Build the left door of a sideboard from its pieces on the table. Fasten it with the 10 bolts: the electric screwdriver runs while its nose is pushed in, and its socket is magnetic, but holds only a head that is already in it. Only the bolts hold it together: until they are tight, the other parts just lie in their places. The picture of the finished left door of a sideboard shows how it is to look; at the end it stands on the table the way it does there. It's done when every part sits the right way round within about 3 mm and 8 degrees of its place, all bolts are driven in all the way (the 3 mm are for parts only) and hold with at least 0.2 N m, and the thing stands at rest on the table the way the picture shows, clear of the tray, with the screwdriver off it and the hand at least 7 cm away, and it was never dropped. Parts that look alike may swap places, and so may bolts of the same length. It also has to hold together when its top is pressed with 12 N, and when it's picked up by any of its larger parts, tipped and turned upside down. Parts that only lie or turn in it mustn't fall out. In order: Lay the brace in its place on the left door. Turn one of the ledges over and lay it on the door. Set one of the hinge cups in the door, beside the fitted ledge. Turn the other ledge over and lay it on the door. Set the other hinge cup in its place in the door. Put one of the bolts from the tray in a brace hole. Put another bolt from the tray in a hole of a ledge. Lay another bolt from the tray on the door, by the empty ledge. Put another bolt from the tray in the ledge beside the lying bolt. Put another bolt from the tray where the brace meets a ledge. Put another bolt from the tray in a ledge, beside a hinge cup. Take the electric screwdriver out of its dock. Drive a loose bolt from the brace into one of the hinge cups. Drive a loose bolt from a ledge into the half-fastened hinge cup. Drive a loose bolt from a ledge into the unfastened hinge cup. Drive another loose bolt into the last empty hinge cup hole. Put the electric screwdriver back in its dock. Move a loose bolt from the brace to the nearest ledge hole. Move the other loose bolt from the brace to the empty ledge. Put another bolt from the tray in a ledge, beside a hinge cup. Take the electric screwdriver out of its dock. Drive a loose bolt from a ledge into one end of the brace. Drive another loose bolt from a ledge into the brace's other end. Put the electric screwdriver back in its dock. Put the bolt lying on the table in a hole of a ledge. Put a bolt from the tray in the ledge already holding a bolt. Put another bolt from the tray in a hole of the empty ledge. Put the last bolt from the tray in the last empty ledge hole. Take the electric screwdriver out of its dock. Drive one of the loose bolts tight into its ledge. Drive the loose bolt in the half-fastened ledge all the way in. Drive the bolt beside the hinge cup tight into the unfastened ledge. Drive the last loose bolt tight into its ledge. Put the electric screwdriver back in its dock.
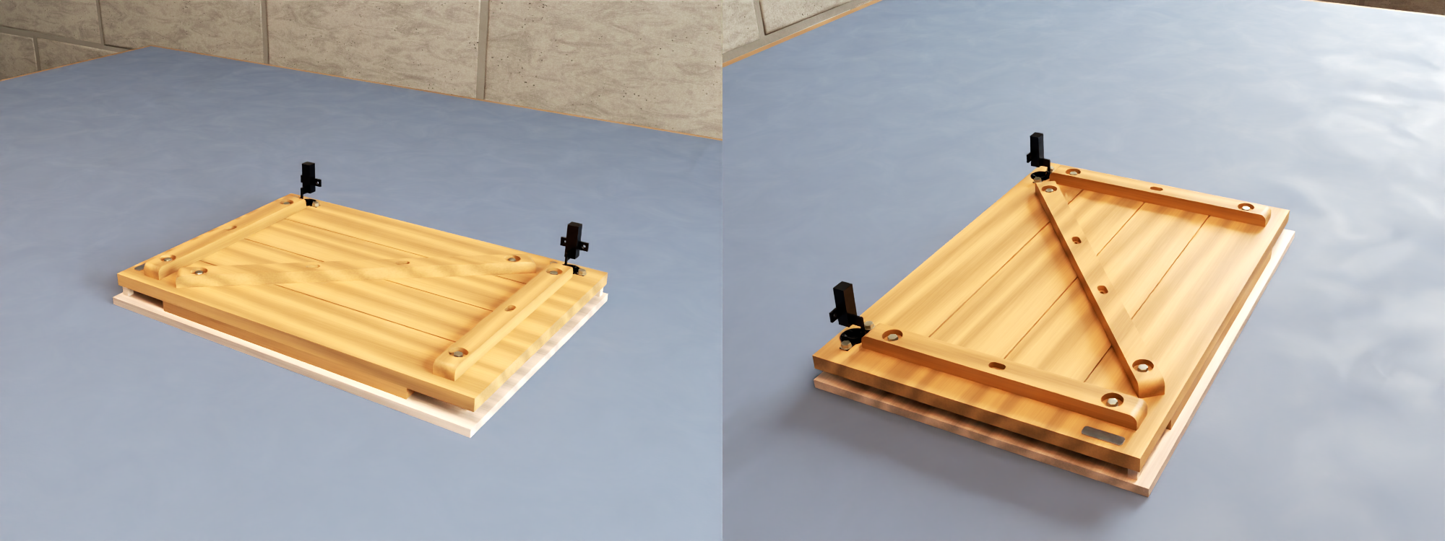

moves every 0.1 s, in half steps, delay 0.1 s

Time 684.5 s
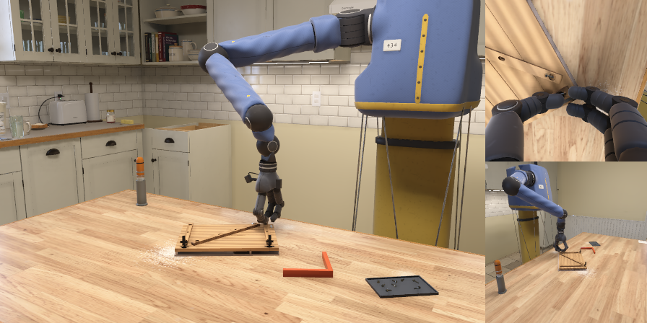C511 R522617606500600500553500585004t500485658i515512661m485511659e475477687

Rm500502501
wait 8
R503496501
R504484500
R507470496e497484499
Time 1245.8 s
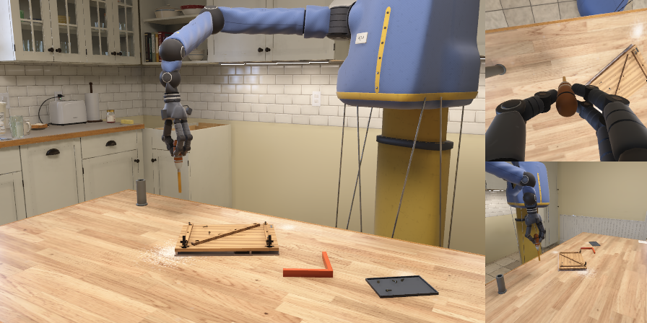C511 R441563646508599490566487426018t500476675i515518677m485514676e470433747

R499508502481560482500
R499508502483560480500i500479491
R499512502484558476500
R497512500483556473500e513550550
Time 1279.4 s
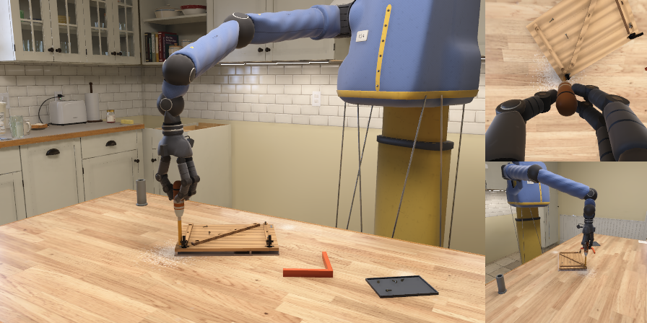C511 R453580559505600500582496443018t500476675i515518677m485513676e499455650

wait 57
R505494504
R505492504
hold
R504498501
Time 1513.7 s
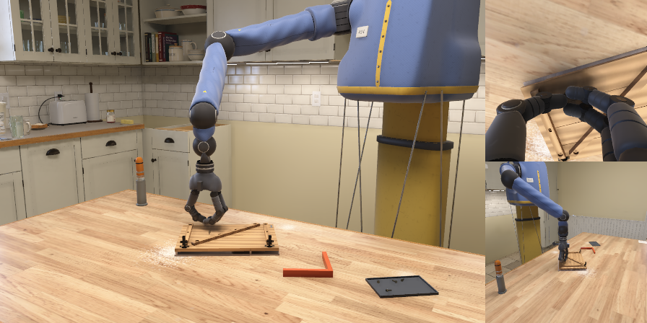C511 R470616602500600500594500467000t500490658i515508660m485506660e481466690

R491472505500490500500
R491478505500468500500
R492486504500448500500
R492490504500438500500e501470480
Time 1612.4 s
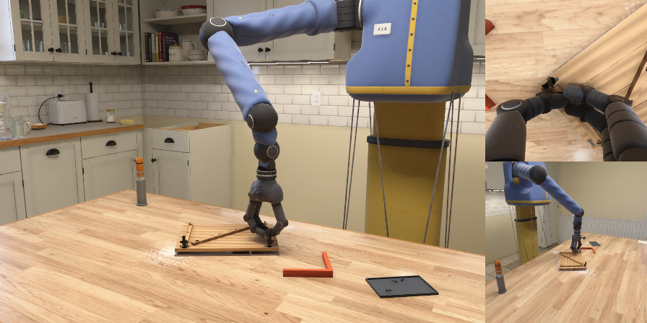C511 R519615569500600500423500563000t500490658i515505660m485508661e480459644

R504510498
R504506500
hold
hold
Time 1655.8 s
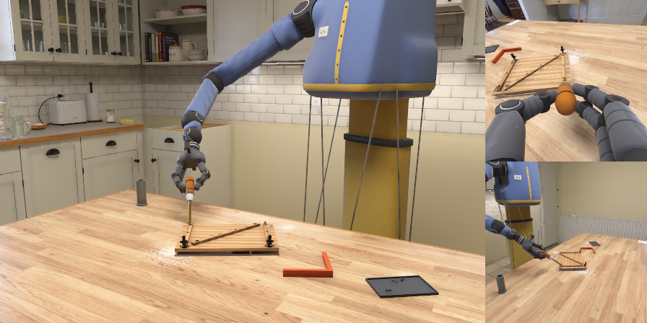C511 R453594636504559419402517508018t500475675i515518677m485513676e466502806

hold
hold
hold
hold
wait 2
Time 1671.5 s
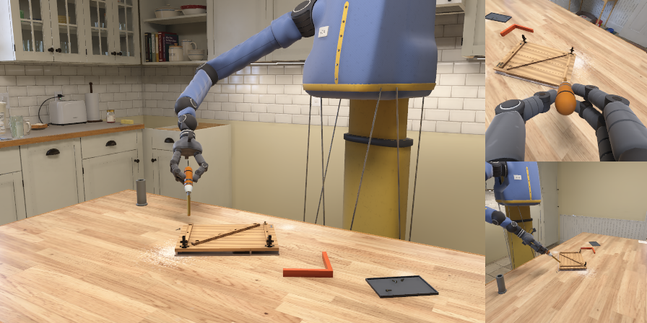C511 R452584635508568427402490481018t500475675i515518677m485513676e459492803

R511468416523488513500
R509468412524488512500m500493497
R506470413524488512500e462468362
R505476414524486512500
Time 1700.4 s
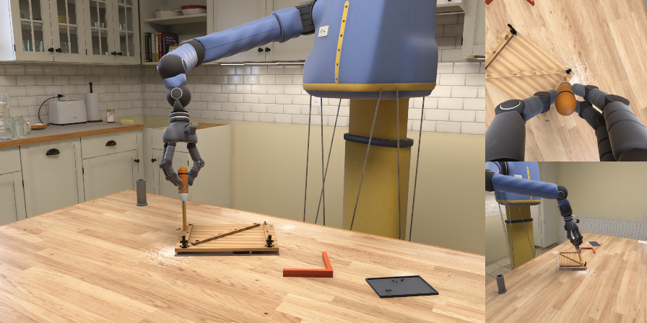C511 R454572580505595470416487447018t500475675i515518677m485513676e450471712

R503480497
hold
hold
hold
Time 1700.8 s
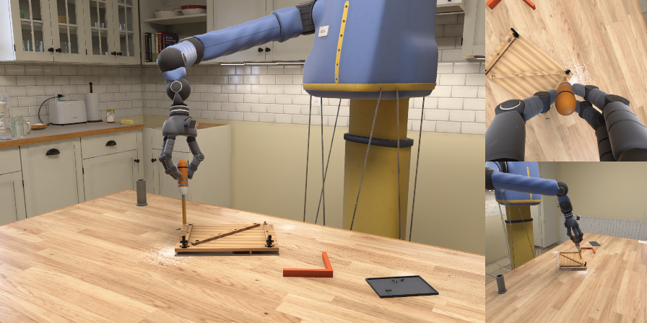C511 R454569579505595470416488447018t500475675i515518677m485513676e449469712

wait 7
R503494503
R501488511
R496486520502498501500
R495490522502484504500e491484508
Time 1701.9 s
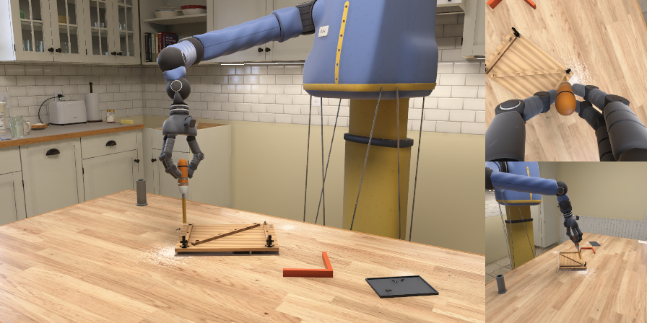C511 R454568581505595470416488447018t500475675i515518677m485513676e449469713

R496496517502470510500
R497498513504454514500
R497496510506444515500
R497498513507442516500e502464476
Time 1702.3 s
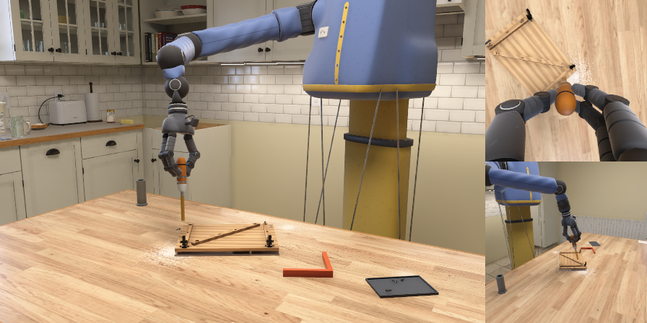C511 R452568585505596474435483426018t500475675i515518677m485513676e447464714

R496498515507440516500
R495500519507440513500
R494502523507440513500e498470483
R493502525506438512500
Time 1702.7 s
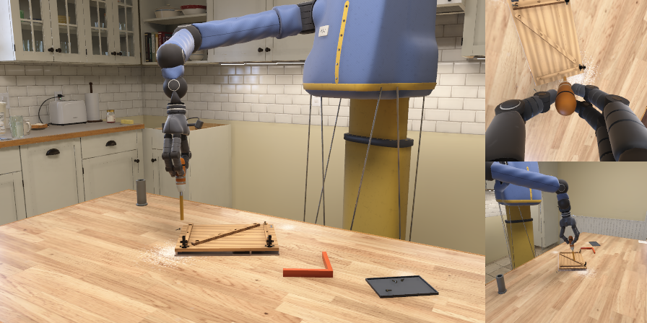C511 R450569589504598481477482404018t500475675i515518677m485513676e447457710

R493504525507438511500
R491504527508438509500e504470480
R491504524508440509500
R493504525508438509500
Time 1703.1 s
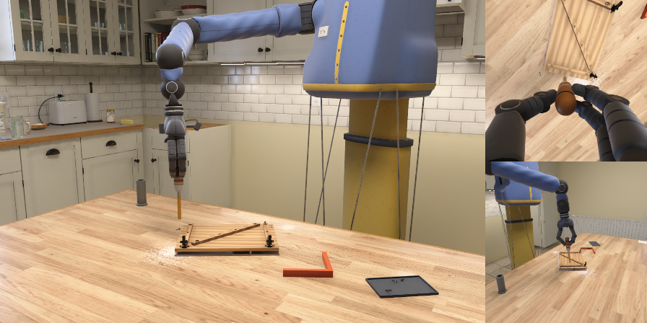C511 R447570595504599488526487404018t500475675i515518677m485513676e446450708

R493506525508438506500
R492502522509438505500e506472474
R495502522509440505500
R496500517507438503500
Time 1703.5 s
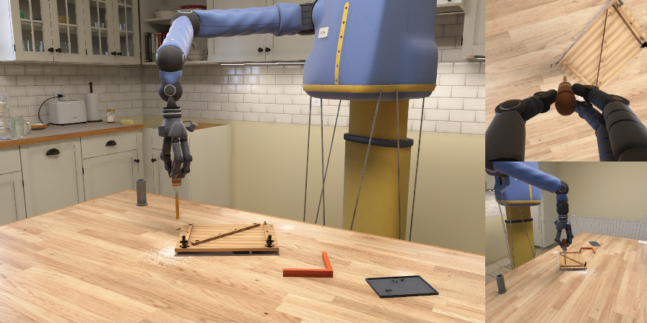C511 R445573600503600495567494426018t500475675i515518677m485513676e447444705

R496500512507440503500
R498504509507448501500e516482464
R498500509506460499500
R499500514503478500500
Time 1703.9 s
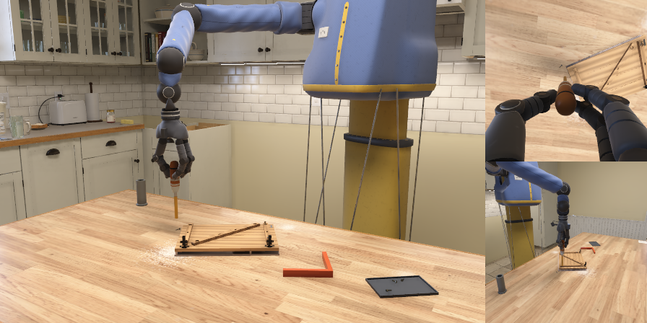C511 R444573603503600501592498460018t500475675i515518677m485513676e448438700

R497508523502494501500
R494508521
R499512514
R503508505
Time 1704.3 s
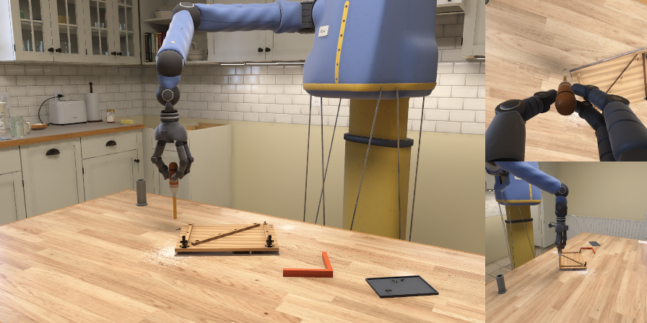C511 R442576607503600502594498466018t500475675i515518677m485513676e448438701

hold
hold
hold
hold
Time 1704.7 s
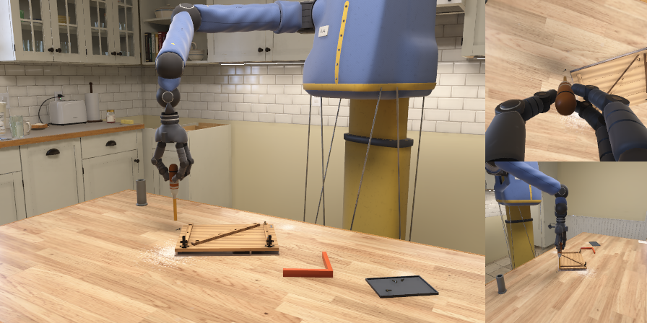C511 R443577608503600503594498466018t500475675i515518677m485513676e448439701

hold
Ri500479490
hold
R503496500
hold
hold
hold
hold
hold
Ri500479491
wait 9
Rm500492496
hold
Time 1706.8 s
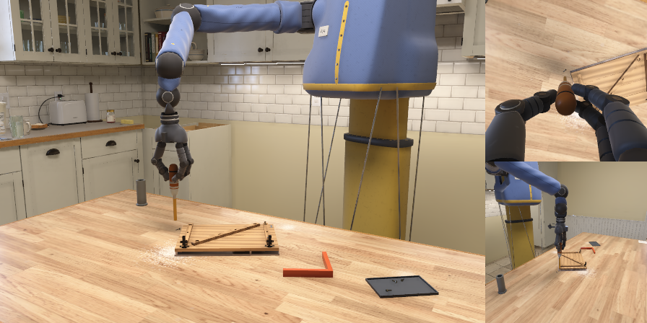C511 R443577608503600503594498466018t500475675i515518677m485513676e448439701

hold
Rm500492497
hold
hold
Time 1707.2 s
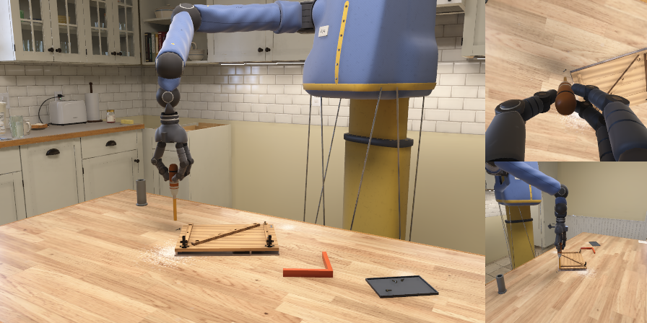C511 R443577608503600503594498466018t500475675i515518677m485513676e448439701

hold
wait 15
R505498504
R510504513
R511510522
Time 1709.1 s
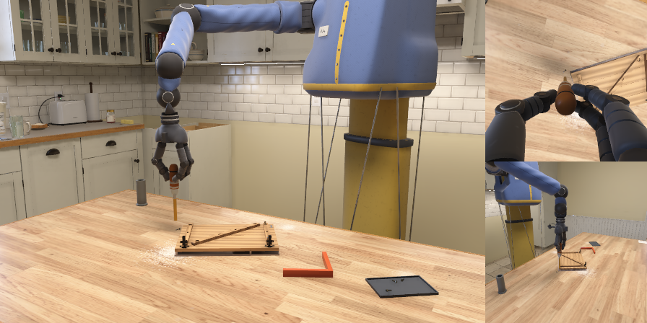C511 R443577608503600503594498466018t500475675i515518677m485513676e448439702

R510516526
R510520523
R508524512
R504522501
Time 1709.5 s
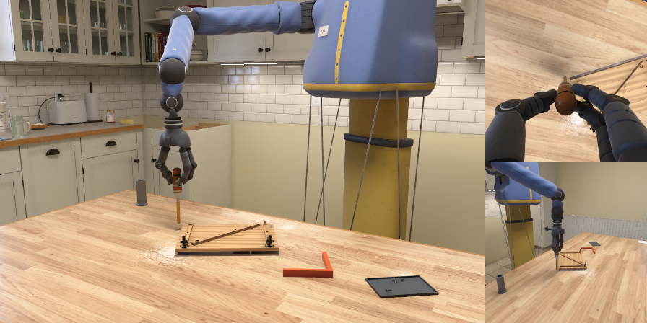C511 R445581613503600503594498466018t500475675i515518677m485513676e446441706

R504510498
hold
hold
hold
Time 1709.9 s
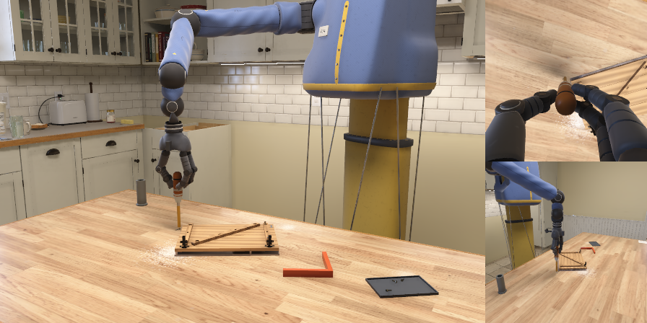C511 R445585613503600503594498466018t500475675i515518677m485513676e447443705

hold
hold
hold
hold
hold
hold
hold
hold
hold
hold
R503496500
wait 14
R504496501
hold
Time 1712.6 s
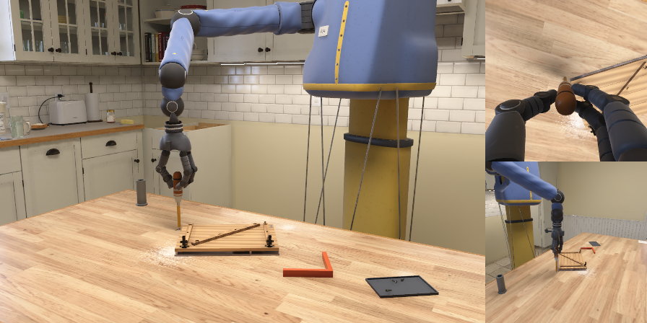C511 R445585614503600503594498466018t500475675i515518677m485513676e447443705

hold
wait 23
R503496497
hold
hold
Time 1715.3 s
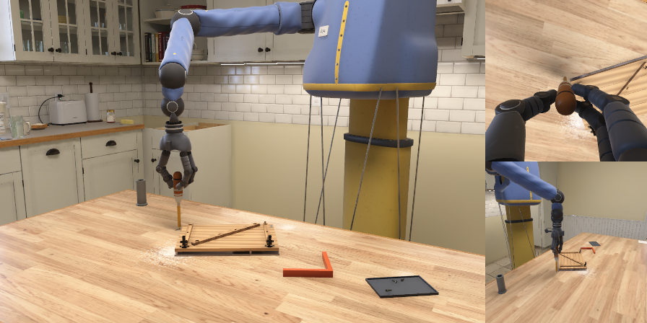C511 R445585613503600503594498466018t500475675i515518677m485513676e447443705

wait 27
R504496501
hold
hold
hold
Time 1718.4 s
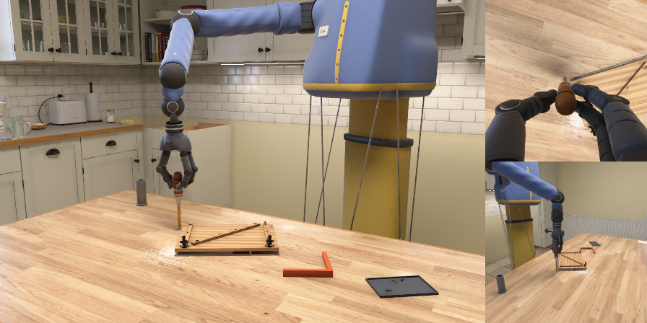C511 R445585614503600503594498466018t500475675i515518677m485513676e447444705

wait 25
R503498500
R503500500
R503500500e502502494
R503500500
R504500498
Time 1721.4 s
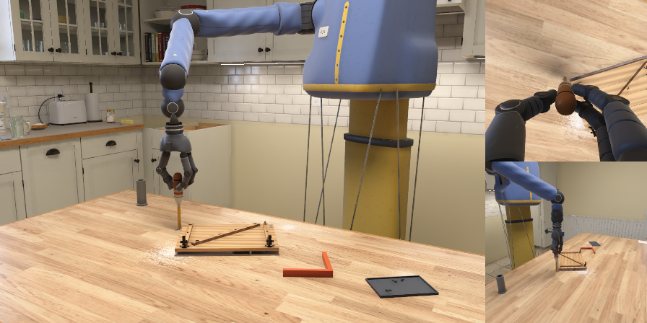C511 R445586614503600503594498466018t500475675i515518677m485513676e447444705

R501498498
R503502500
R503504500
R503496500
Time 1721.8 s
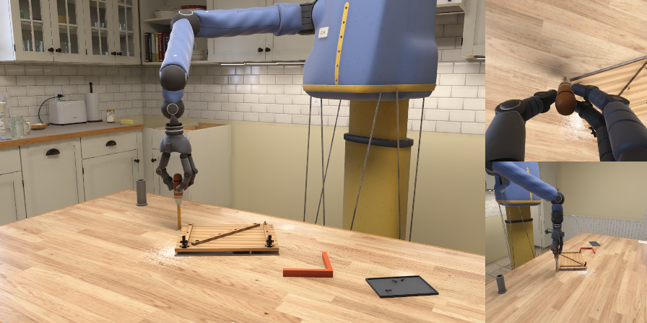C511 R445587613503600503594498466018t500475675i515518677m485513676e447444705

Rt500520492
hold
R503496500
hold
hold
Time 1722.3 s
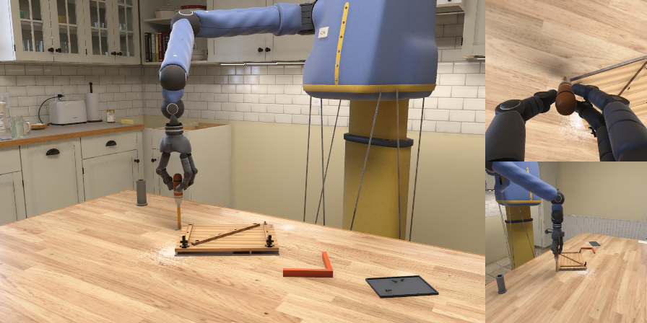C511 R445587613503600503594498466018t500475675i515518677m485513676e447444705

hold
hold
hold
R502496501
R499496504
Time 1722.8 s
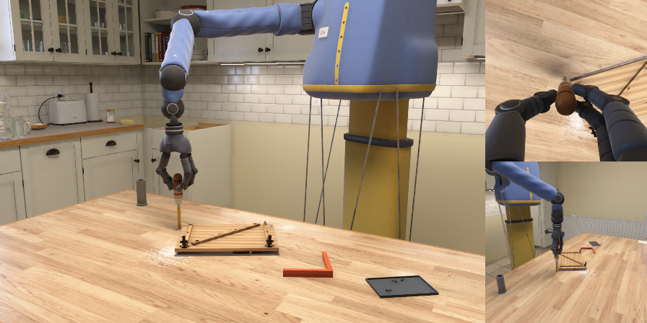C511 R445587613503600503594498466018t500475675i515518677m485513676e447444705

R495496506
R493496505
R493496505
R495496506
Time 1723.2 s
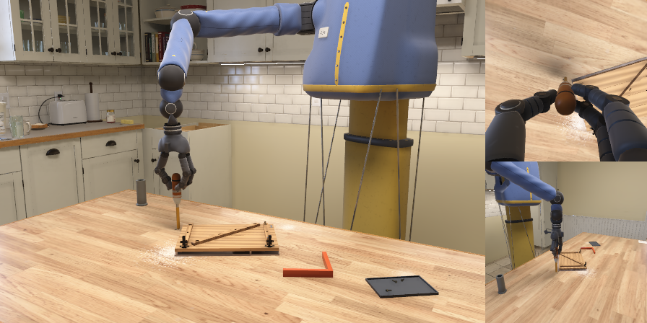C511 R443587615503600502594498466018t500475675i515518677m485513676e446444706

R494496508
R494496508
R492496507
R493496505
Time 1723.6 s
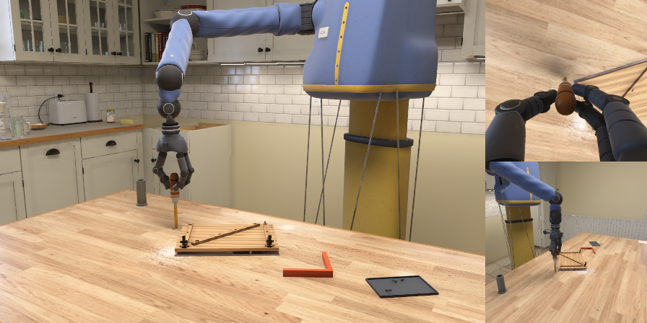C511 R441587616503600502594498466018t500475675i515518677m485513676e446444707

R495496506
R495496506
R494496508
R494496508
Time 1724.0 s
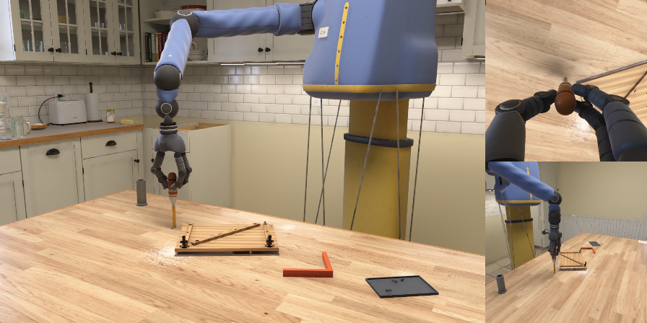C511 R439587618503600502594498466018t500475675i515518677m485513676e445444709

R493496505
R493496505
R495496506
R495496506
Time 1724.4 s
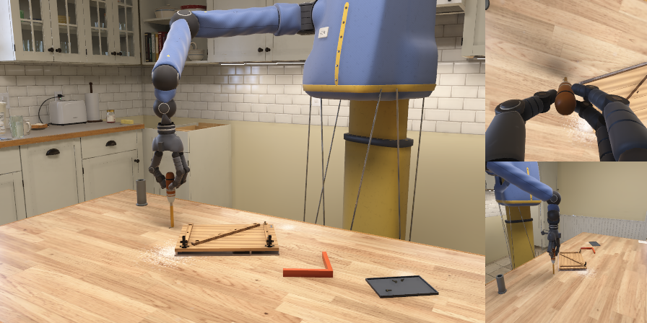C511 R437587619503600502594498466018t500475675i515518677m485513676e445444710

R492496507
R492496507
R495496506
R495496506
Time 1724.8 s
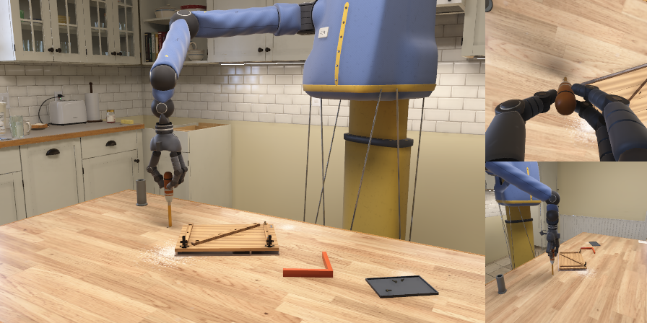C511 R436587620503600502594498466018t500475675i515518677m485513676e444444711

R492496507
R492496507
R495496506
R495496506
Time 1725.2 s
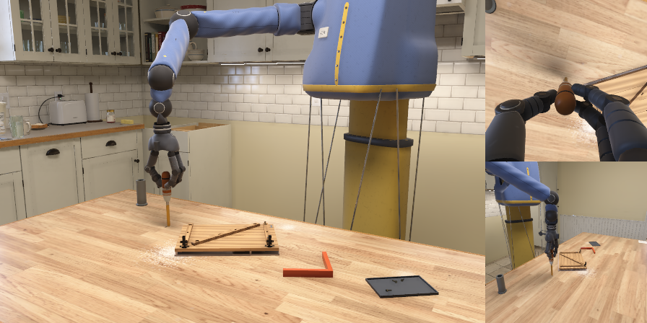C511 R434587622503600502594498466018t500475675i515518677m485513676e444443712

R493496505
R493496505
R495496506
R495496506
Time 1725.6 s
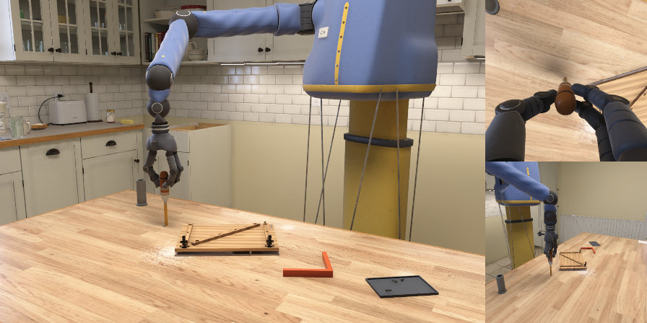C511 R432587623503600502594498466018t500475675i515518677m485513676e444443714

R494496508
R494496508
R492496507
R493496505m500493497
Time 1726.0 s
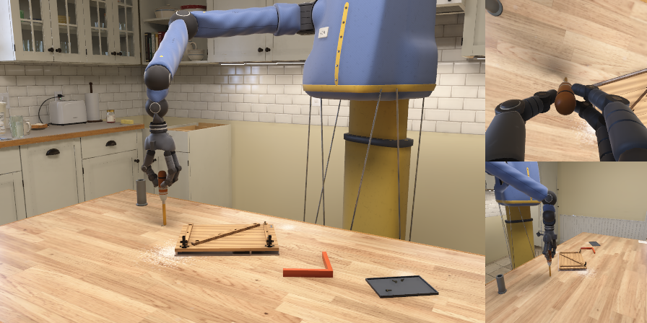C511 R430587625503600502594498466018t500475675i515518677m485513676e443443715

R495496506
R495496506
R495496506
R493496505
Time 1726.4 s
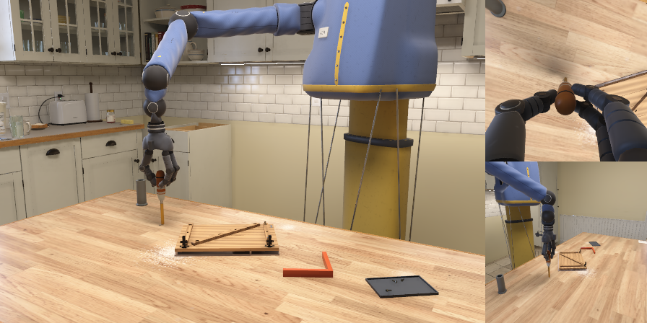C511 R428587626503600502594498466018t500475675i515518677m485513676e443443716

R496498505
R499498502
R502498501
R503500500
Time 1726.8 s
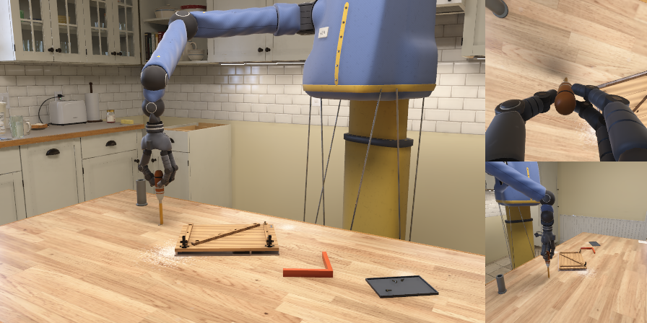C511 R426587627503600502594498466018t500475675i515518677m485512676e443443717

hold
hold
R503496500
hold
hold
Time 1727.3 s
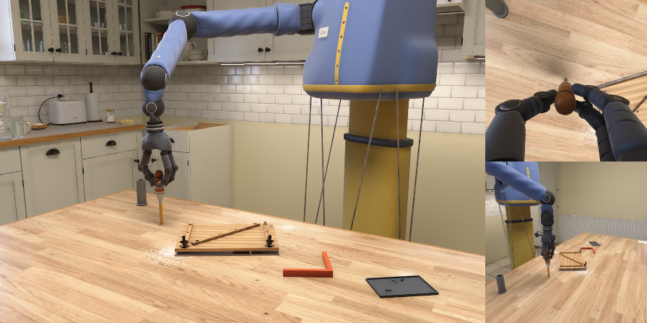C511 R426587627503600502594498466018t500475675i515518677m485512676e443443717

hold
hold
hold
hold
R503494500
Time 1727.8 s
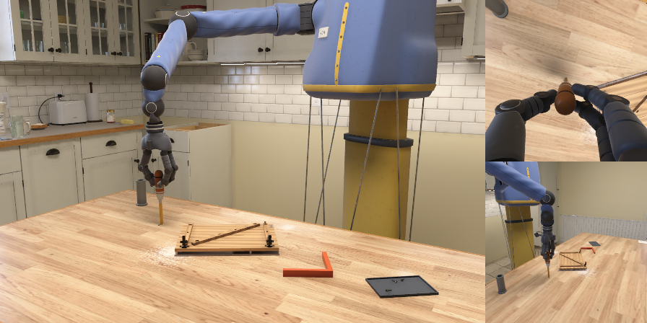C511 R426587627503600502594498466018t500475675i515518677m485512676e443443717

R503484500
R503470500
R504460498
R504460498
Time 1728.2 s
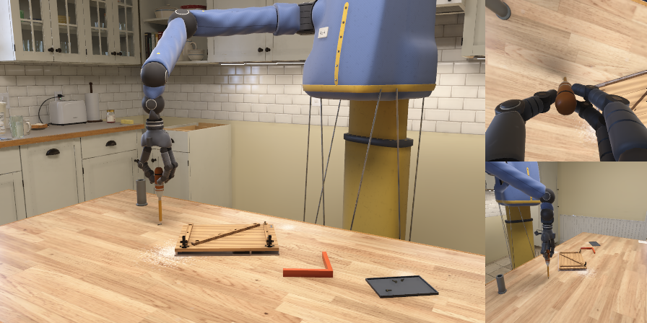C511 R426583627503600502594498466018t500475675i515518677m485513676e442441718

R503472500
hold
hold
hold
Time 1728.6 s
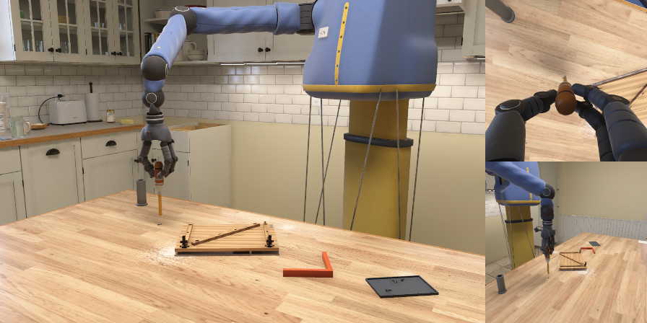C511 R426579627503600502594498466018t500475675i515518677m485513676e442438719

hold
hold
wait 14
Rm500493498
hold
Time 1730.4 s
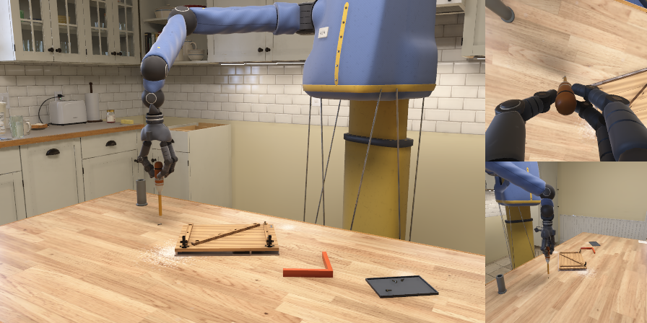C511 R426579627503600503594498466018t500475675i515518677m485513676e442438718

hold
Rm500493497
hold
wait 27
R503496500500502500500
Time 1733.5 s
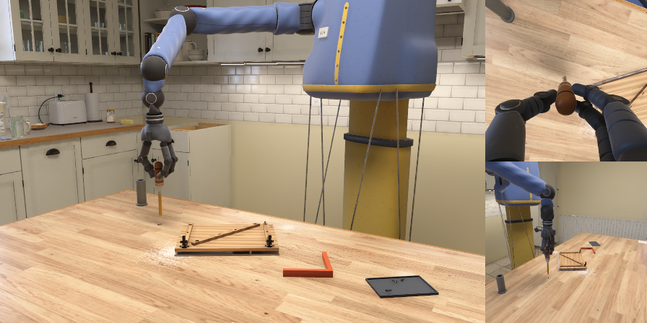C511 R426579627503600503594498466018t500475675i515518677m485513676e442438718

R512494502497510500500
R525492504493520499500
R540490511488532498500
R555492518487544497500e488522570
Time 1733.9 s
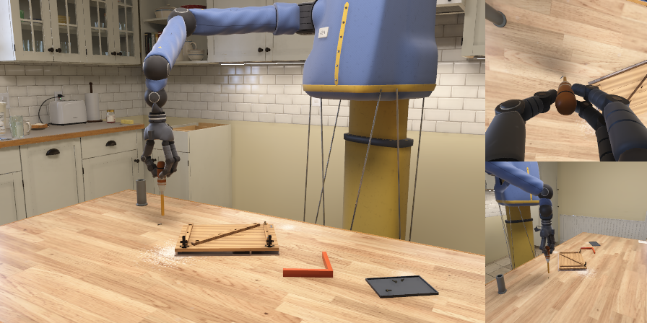C511 R430578628503600498590496456018t500475675i515518677m485513676e441439723

R566492520485554496500
R573490515482558493500
R575492519479560491500e494544593
R572490519479562488500
